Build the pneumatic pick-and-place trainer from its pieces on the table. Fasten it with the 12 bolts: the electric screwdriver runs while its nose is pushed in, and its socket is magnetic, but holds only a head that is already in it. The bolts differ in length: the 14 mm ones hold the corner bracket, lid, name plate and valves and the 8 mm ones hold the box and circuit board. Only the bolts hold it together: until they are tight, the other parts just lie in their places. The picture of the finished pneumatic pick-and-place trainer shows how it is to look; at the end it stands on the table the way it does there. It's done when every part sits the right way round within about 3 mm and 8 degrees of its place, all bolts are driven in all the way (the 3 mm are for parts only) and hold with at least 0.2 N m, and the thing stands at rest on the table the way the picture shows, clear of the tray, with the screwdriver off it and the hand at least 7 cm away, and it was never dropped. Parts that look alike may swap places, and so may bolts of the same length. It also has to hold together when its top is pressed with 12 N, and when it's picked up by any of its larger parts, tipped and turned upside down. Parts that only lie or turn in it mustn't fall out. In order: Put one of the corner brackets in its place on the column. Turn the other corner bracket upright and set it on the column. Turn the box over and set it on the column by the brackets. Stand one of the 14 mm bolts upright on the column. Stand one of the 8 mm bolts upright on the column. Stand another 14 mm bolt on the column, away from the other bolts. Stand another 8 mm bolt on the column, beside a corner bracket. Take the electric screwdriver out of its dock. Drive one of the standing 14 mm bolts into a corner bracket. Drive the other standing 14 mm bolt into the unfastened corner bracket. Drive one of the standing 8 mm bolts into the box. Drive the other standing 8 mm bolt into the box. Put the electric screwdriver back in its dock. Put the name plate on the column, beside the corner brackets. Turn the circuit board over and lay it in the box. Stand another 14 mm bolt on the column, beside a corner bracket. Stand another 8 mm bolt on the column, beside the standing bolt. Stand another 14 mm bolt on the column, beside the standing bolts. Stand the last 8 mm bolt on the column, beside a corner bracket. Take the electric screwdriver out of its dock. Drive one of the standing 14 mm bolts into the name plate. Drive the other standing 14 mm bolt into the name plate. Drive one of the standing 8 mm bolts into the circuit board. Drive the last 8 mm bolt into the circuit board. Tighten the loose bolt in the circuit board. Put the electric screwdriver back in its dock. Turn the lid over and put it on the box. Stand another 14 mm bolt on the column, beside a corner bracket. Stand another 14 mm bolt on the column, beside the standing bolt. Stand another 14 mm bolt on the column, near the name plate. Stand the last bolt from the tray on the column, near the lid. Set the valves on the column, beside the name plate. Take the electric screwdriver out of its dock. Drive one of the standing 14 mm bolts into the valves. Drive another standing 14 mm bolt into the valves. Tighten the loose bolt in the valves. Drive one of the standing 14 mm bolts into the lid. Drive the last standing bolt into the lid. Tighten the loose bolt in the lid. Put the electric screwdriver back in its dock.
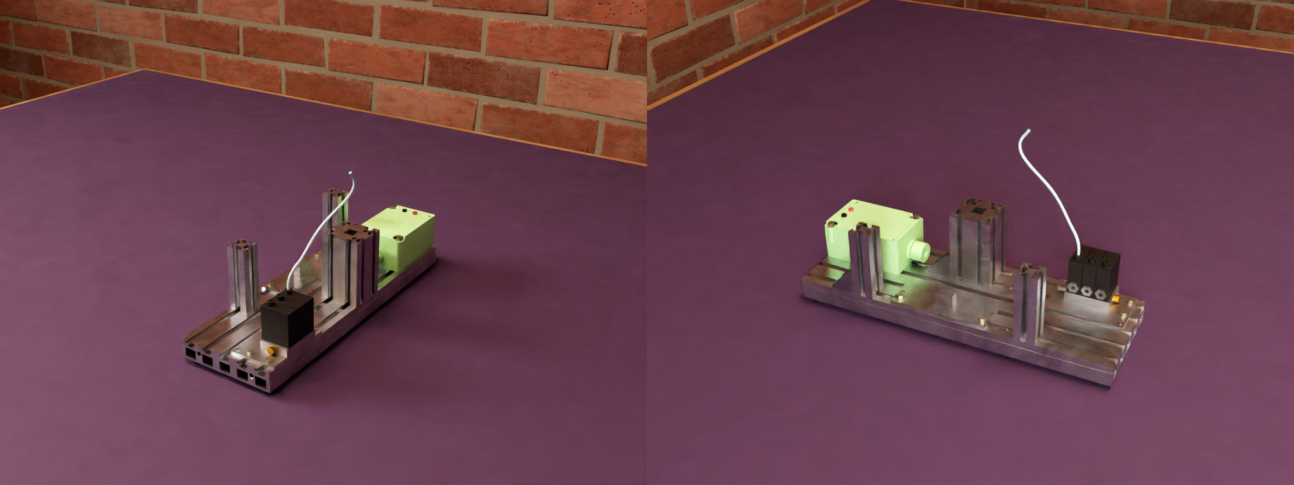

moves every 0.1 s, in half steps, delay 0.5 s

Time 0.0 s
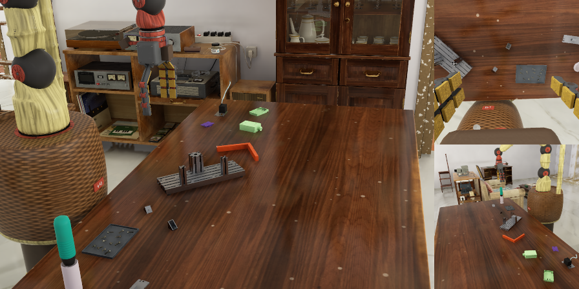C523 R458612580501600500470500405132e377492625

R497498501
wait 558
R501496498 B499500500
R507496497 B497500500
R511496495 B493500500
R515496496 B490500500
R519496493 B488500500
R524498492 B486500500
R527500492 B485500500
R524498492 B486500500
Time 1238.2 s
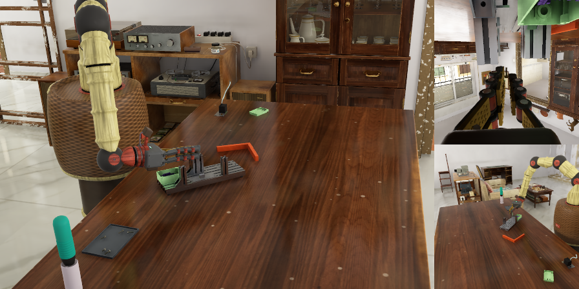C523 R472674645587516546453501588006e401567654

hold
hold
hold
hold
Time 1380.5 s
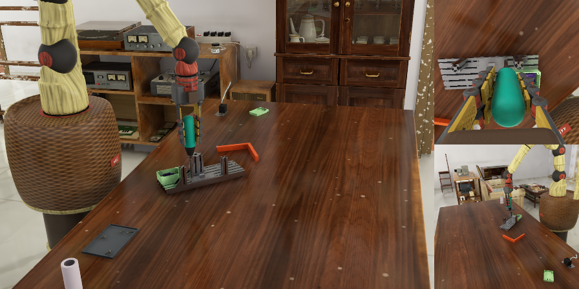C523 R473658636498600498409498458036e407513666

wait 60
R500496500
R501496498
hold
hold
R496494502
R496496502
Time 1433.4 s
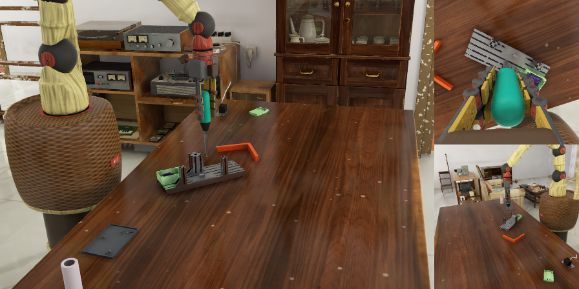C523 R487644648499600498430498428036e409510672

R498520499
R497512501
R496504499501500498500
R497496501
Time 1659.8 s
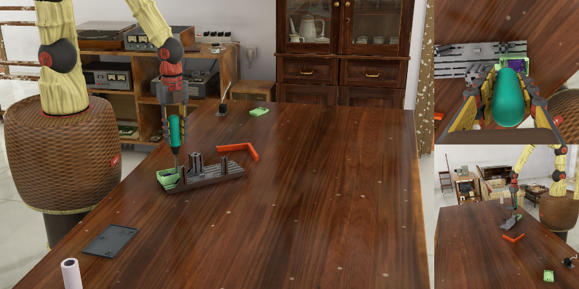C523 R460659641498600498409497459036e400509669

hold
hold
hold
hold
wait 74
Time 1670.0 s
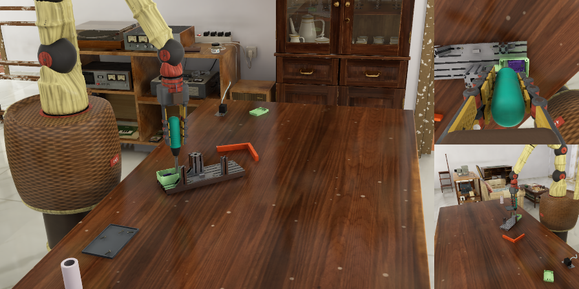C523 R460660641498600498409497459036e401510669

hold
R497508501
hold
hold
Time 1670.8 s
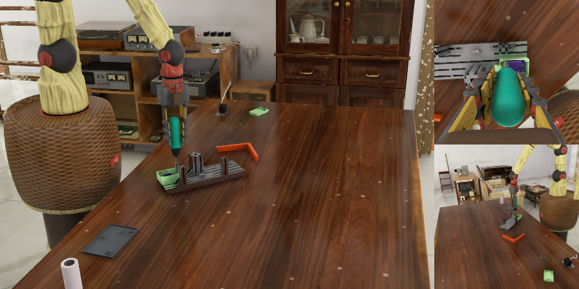C523 R461661641497600498409497459036e402510668

hold
hold
hold
hold
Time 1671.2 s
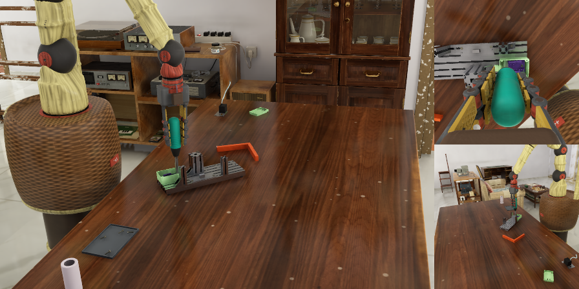C523 R461661641497600498409497459036e402510668

R497494501
R497482501
R497468501
R497452501499500497500
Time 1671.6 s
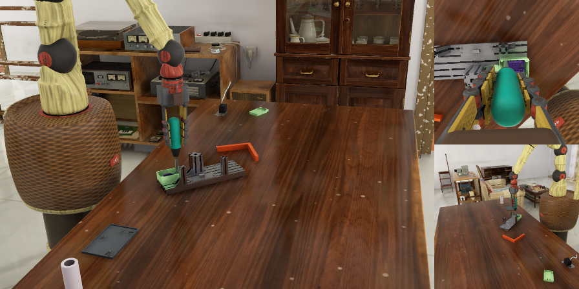C523 R461661641498600498409497459036e402510668

R505434511502500494500
R512426525504498491500
R527424546505498484500
R537432563506500480500
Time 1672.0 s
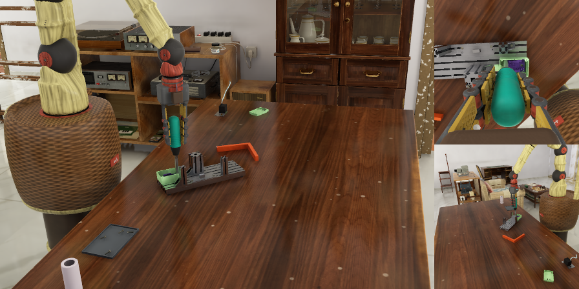C523 R461657641498600498409497459036e400509669

R538456566505500482500
R531486559504500486500
R520514539
R510528521
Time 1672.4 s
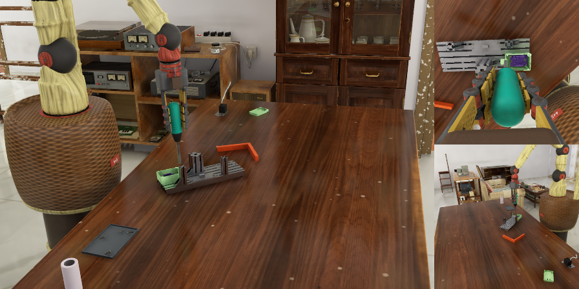C523 R465643648507600500409506458036e390503675

R503522507
hold
hold
hold
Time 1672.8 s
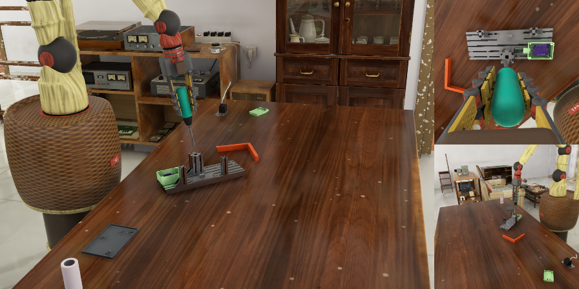C523 R470641658515599501410514459036e386501679

hold
hold
hold
hold
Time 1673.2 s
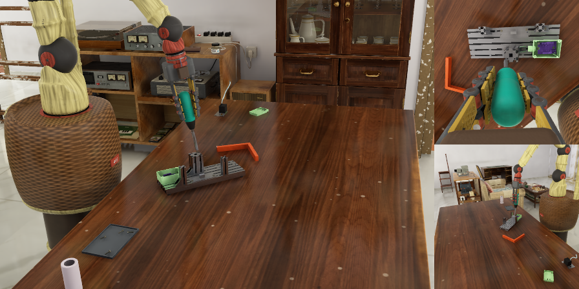C523 R471644659515599502410514459036e388502679

hold
hold
hold
hold
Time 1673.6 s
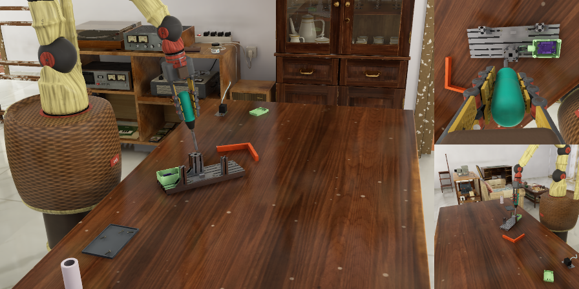C523 R471645659515599502410514459036e389502679

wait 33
R497496498
hold
R494498498
R496498499
R496500499
hold
R497498498
R498498496
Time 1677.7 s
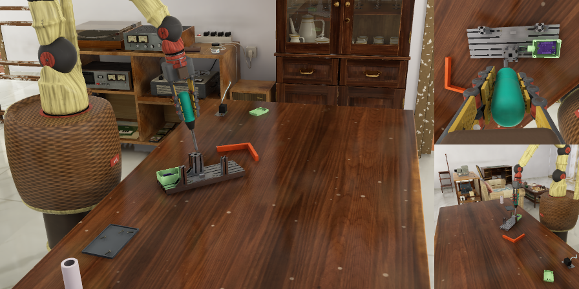C523 R471645659515599502410514459036e389502679

R498500496
hold
R497494498
hold
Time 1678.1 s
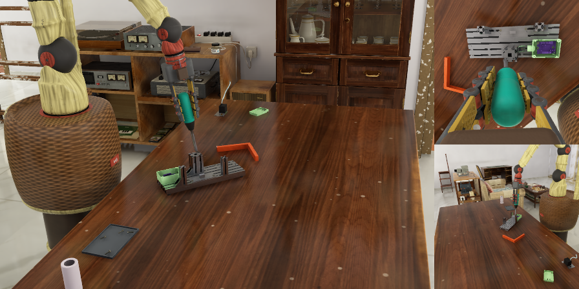C523 R470646659515599502410514459036e389502679

hold
R497496501
hold
hold
hold
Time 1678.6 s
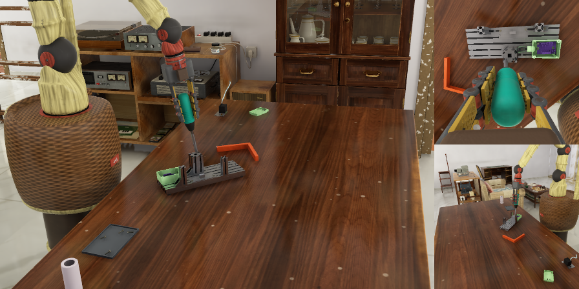C523 R470646659515599502410514459036e389503678

hold
hold
hold
hold
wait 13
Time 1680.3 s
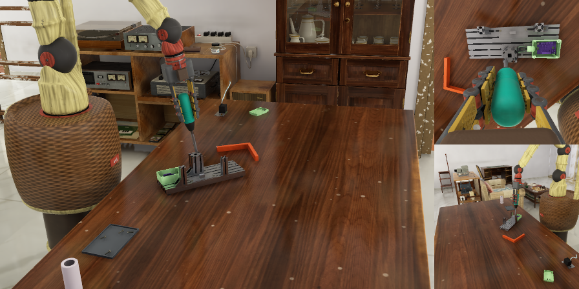C523 R470646659515599502410514459036e389503678

hold
hold
hold
hold
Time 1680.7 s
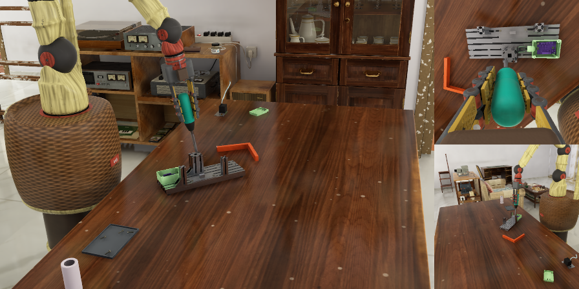C523 R470646659515599502410514459036e389503678

hold
hold
hold
hold
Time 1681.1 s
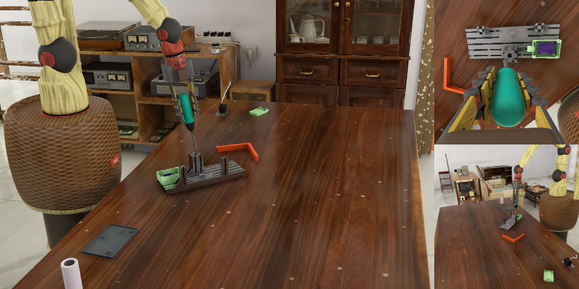C523 R470646659515599502410514459036e389503678

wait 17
R500496500
R500496500502498501500
R501496498
R501496498
R509496501499500509500
R518494505496500517500
R526496508496500521500
R526498508496498521500
R516498505497486512500
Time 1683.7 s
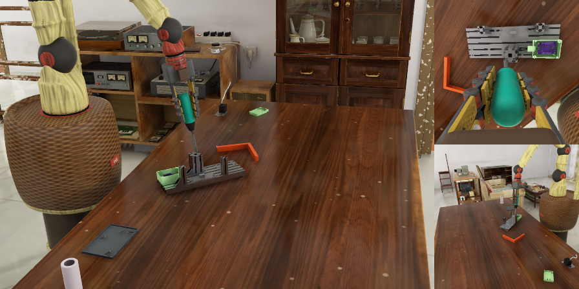C523 R471646659514599503410514458036e390503678

R503498502499470504500
R496496499501462498500
R496498499502460497500
R497496501501458498500
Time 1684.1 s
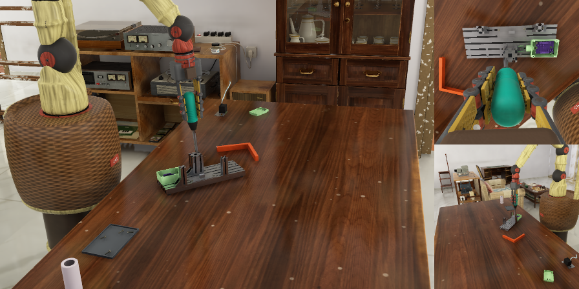C523 R475646660502600500409502458036e400505678

R500496500502458501500
R500498500502460501500
R498498499502460501500
R497496501501460498500
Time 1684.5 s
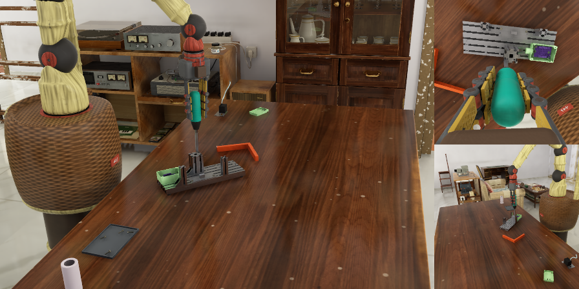C523 R477646661499600498420498440036e401506678

R497496501501460498500
R497494501501458498500
R497496501500458500500
R498496499500460500500
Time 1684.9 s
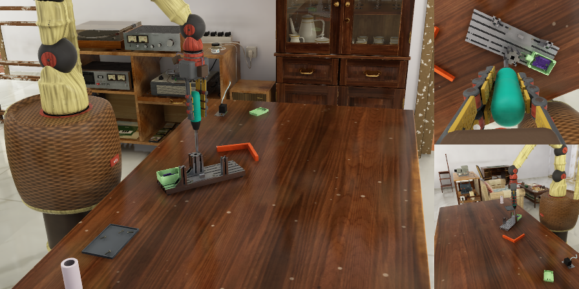C523 R477646661499600498441498419036e402506678

R498498499502460501500
R498498499502460501500
R497498501500460500500
R497496501500460500500
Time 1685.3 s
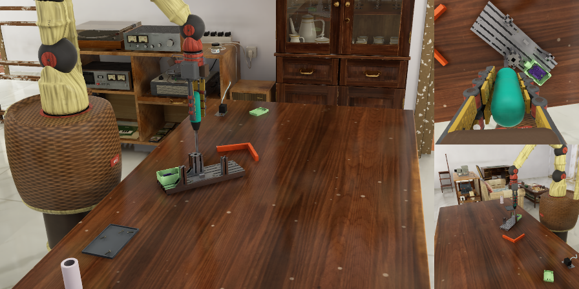C523 R477646662500600498471498404036e401506679

R496496499500460500500
R496498499500460500500
R497498501501460498500
R497496501500474500500
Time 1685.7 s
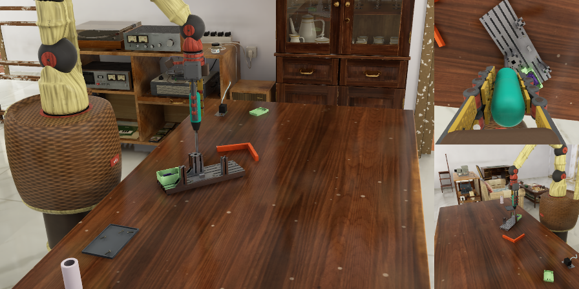C523 R477646662500600498499498400036e401506679

R497496498500490500500
hold
hold
hold
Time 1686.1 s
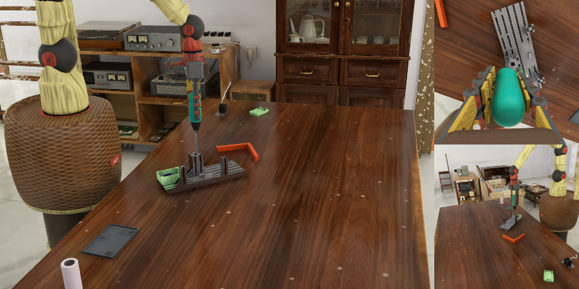C523 R476646663501600498524498403036e401505679

hold
hold
hold
hold
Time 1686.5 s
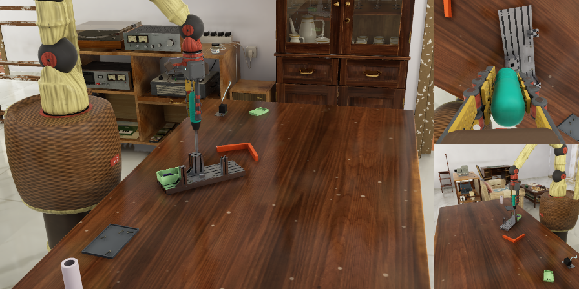C523 R476646663501600499532498405036e401505679

hold
R497488501
R497468501
R496456499
R491464496
R483480489500506500500
R475486483500522500500
R466488475500540500500
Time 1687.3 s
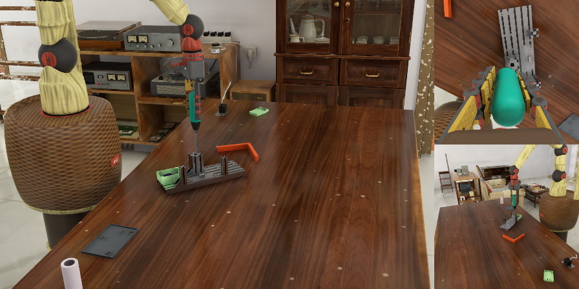C523 R476644663501600498532498405036e399505679

R459492471500556500500
R455498470500564500500
R453502474500568500500
R452504475500570500500
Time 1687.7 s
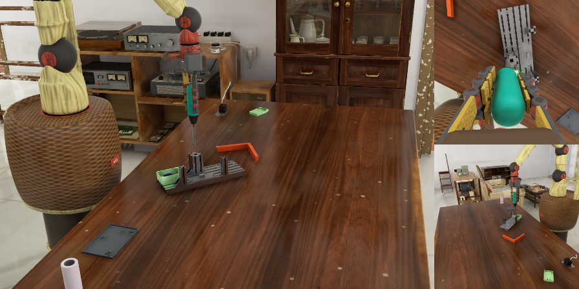C523 R472640661501600498522498403036e395503679

R454506475500570500500
R454510475499568502500
R454512475499568502500
R454516475499568502500
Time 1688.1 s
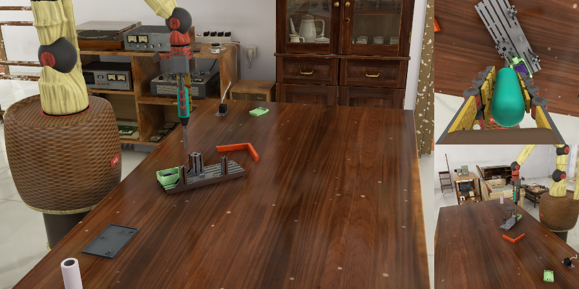C523 R465640655500600498483498401036e390501678

R458516472500568500500
R461520472500560500500
R461524476500544500500
R464526481500526500500
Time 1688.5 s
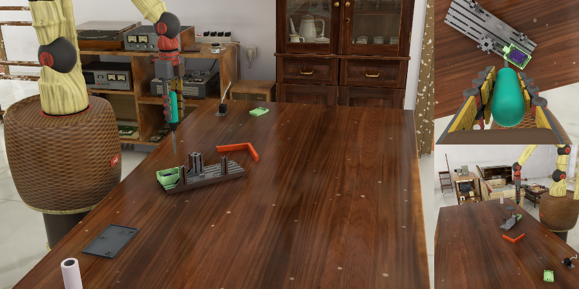C523 R457643650499600498438498422036e386501677

R474520488
R484518495
R494520501
R499520502
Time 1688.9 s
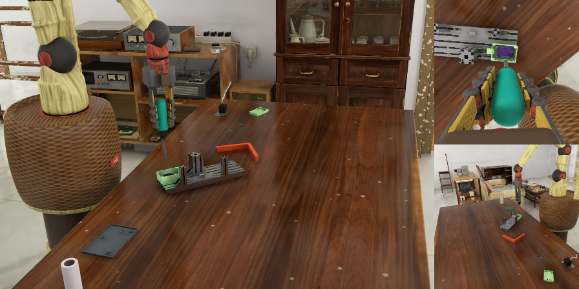C523 R448649644499600499410498456036e385502675

hold
hold
hold
hold
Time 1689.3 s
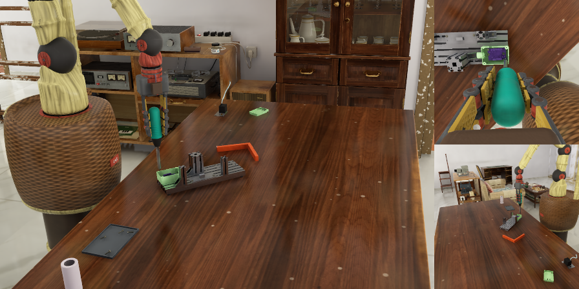C523 R446654643498600499409498458036e387503673

hold
hold
hold
hold
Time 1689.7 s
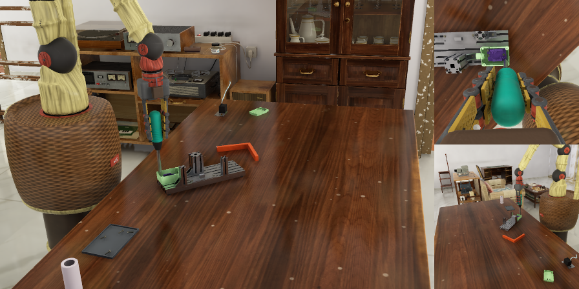C523 R446655643498600499409498458036e388504672

R497496501
hold
hold
hold
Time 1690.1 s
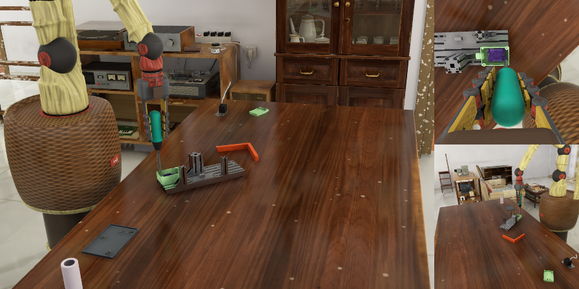C523 R446655643498600499409498458036e388504672

hold
hold
hold
hold
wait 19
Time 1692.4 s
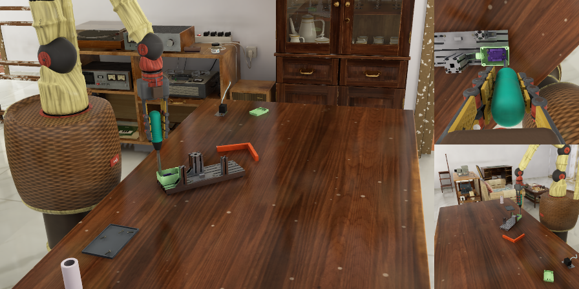C523 R446655643498600499409498458036e388504672

hold
hold
hold
hold
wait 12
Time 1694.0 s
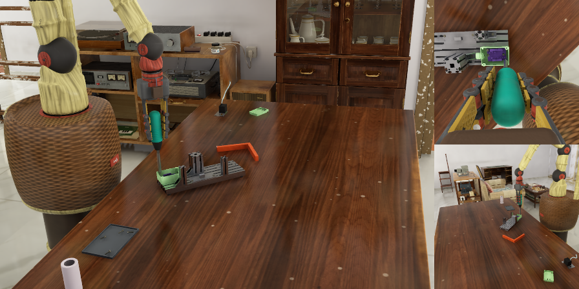C523 R446655643498600499409498458036e388504672

hold
hold
hold
hold
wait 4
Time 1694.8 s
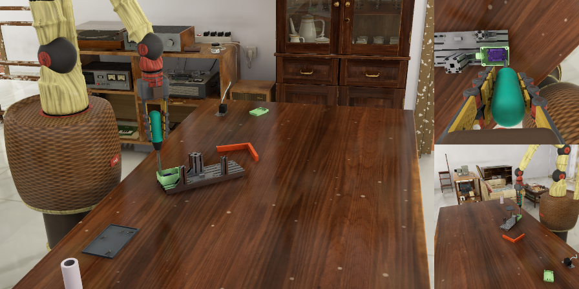C523 R446655643498600499409498458036e388504672

hold
hold
hold
hold
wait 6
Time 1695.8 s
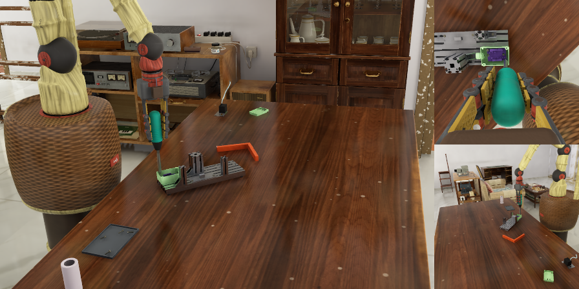C523 R446655643498600499409498458036e388504672

hold
hold
hold
hold
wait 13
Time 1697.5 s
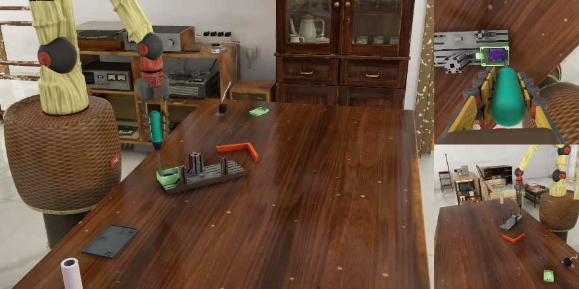C523 R446655643498600499409498458036e388504672

hold
hold
hold
hold
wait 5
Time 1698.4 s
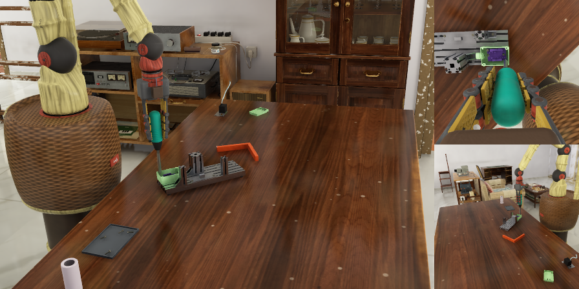C523 R446655643498600499409498458036e388504672

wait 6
R499498497
R501500496
R501502498
R500502500
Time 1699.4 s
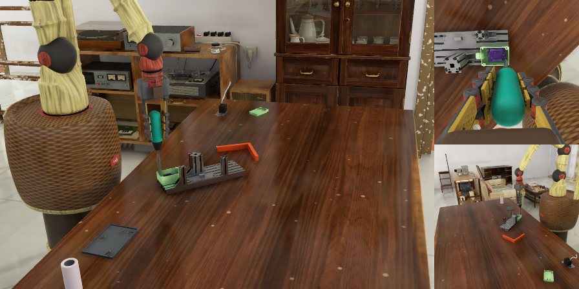C523 R446655643498600499409498458036e388504672

R498502503
R498502503
R498502503
R500500500
R498498499
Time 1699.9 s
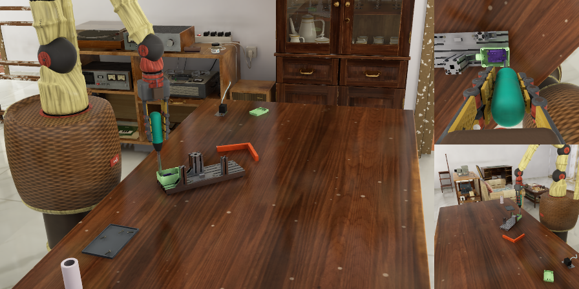C523 R446656642498600499409498458036e390505672

R498498499
hold
hold
hold
